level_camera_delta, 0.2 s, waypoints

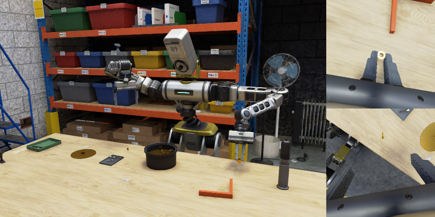R -215 320 1545, 0 100 0, -91 1 -41, 110. L 334 519 1193, -19 82 -54, -94 0 33, 14. Base. Camera 602, -1 23 97, 100 3 0

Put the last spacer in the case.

L451493516500515500486
